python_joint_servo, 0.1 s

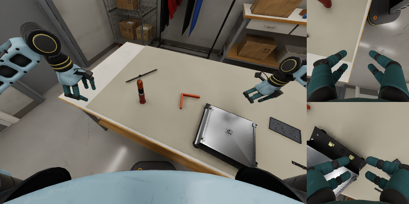R joints 78 79 -81 77 89 -86 79, 451 -542 143, 0 1 -100, 15 -99 -1, 31, tips 19 -23 109, 19 23 109, -19 23 109, -19 -23 109. L joints 75 69 -60 114 92 -107 34, 420 298 253, 0 1 -100, -98 18 0, 50, tips 19 33 131, 19 -33 131, -19 -33 131, -19 33 131. Torso joints 673. Base. Head 0 55. Camera 122 -7 602, 57 0 -82, 0 -100 -1
right.servo_j([1.357, 1.373, -1.421, 1.337, 1.548, -1.504, 1.380])
right.gripper.move(0.031)
right.move_thumb(0.019, -0.023, 0.109)
right.move_index(0.019, 0.023, 0.109)
right.move_middle(-0.019, 0.023, 0.109)
right.move_ring(-0.019, -0.023, 0.109)
left.servo_j([1.316, 1.207, -1.054, 1.991, 1.600, -1.860, 0.585])
left.gripper.move(0.050)
left.move_thumb(0.019, 0.033, 0.131)
left.move_index(0.019, -0.033, 0.131)
left.move_middle(-0.019, -0.033, 0.131)
left.move_ring(-0.019, 0.033, 0.131)
torso.move(0.673)
base.move(0.000, 0.000, 0.000)
head.move(-0.001, 0.961)

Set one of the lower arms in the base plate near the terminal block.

right.servo_j([1.361, 1.369, -1.420, 1.350, 1.541, -1.510, 1.396])
right.gripper.move(0.030)
right.move_middle(-0.019, 0.023, 0.110)
left.servo_j([1.311, 1.214, -1.055, 1.980, 1.598, -1.853, 0.567])
left.move_thumb(0.018, 0.033, 0.131)
left.move_middle(-0.019, -0.034, 0.131)
base.move(0.015, 0.028, 0.028)
